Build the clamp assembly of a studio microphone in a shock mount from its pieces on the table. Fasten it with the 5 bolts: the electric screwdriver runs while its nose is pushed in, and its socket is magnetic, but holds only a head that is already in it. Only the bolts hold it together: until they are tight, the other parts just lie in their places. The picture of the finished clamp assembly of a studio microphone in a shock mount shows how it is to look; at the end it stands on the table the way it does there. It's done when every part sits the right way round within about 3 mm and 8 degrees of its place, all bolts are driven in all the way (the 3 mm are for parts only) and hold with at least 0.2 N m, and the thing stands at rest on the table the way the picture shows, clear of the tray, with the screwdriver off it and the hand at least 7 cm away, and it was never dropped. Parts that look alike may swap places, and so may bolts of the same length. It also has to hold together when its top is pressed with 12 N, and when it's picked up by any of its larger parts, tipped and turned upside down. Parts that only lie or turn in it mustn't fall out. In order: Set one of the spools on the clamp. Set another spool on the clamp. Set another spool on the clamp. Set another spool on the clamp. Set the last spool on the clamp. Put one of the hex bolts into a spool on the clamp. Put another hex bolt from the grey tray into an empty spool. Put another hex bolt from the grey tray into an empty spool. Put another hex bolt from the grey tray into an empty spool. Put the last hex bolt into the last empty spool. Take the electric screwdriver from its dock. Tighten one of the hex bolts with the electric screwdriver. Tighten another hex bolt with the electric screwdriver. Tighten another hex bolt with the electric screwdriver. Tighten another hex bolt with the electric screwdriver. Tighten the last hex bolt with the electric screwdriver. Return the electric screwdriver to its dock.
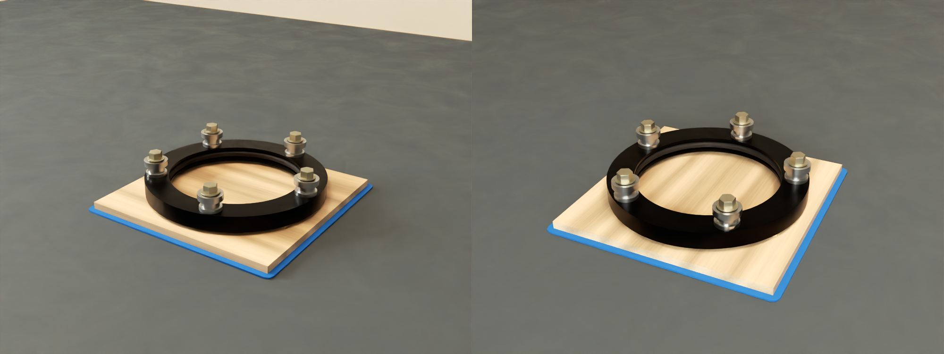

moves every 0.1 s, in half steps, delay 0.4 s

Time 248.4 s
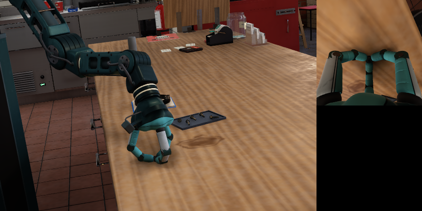C515 R486606524500600500457500590013t500485636i512507636m487507636e430542584

Ri498498499
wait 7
R500494500i498498499
R500482500i498498499
R499464506
R499442521
R500438543500498500500t500501500
R504458575500496500500
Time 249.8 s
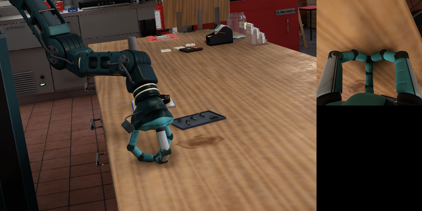C515 R486605524500600500457500590013t500485636i512507636m487507636e430542584

R503480598500496502500i498498498
R503490606500496502500t500501499i498498498
R504492608502496501500
R502492607502496501500i498498499
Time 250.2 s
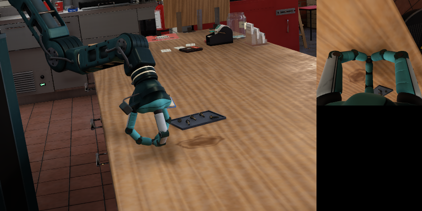C515 R486595528501600500457500590013t500485636i512507636m487507636e428544587

R503492606500494500500i499498499m502498499
R505494606i499498499m502498499
R506494608502496501500i498498499
R504494608502496501500i498498499m502498498
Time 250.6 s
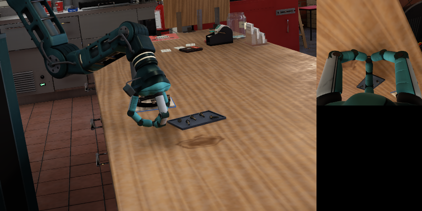C515 R487591551500600500454500589013t500485636i512507636m487507636e424551600

R503498606502496501500i499498499m502498498
R503500606502494501500i499498498m502498498
R505500604i499498499m501498499
R505500606500496500500i498498499m501498499
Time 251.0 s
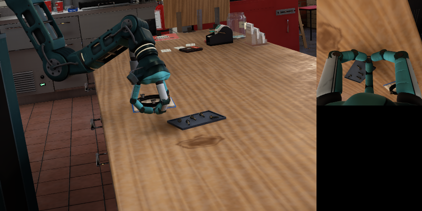C515 R487589574501600499451501587013t500485636i512507636m487507636e420555610

R504504608500494500500i499498499m501498499
R502506607i498498499m501498499
R501506605502496501500i499498499m501498499
R503506604502494501500i499498499m501498499
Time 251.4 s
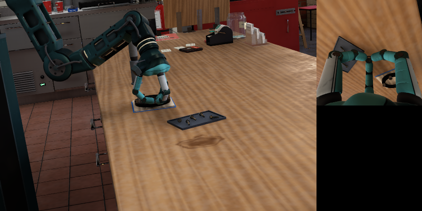C515 R488589595500600500448500585013t500485636i512507636m487507636e418556618

R505508604i499498499m501498499
R505508606502496500500i499498499m501498499
R503508606502494500500i499498499m501498499
R503510604t500502499i499498499m501498499
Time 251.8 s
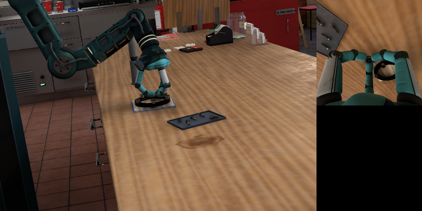C515 R488590622500600500445501583013t500485636i512507636m487507636e418556625

R503512598500496500500i499498499m501498499
R503518586500496500500i499498499m501498499
R501524564i499498498m501498499
R501528531i499498498m501498499
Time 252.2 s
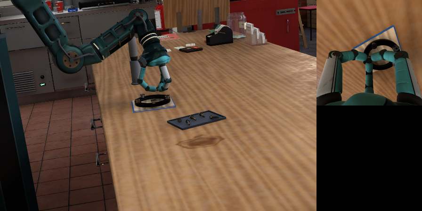C515 R489592645500600500442500581013t500485636i512507636m487507636e421554634

R501522506i499498499m501498499
R500510498502498500500i499498499m501498499
R500502498i499498499m501498499
Ri499498499m501498499
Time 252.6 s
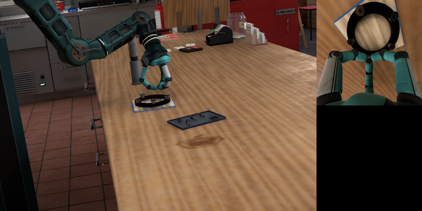C515 R489596664500600499440501580013t500485636i512507636m487508636e424550643

Ri499498499m501498499
Ri499498499m501498499
Ri499498499m501498499
Ri499498499m501498499
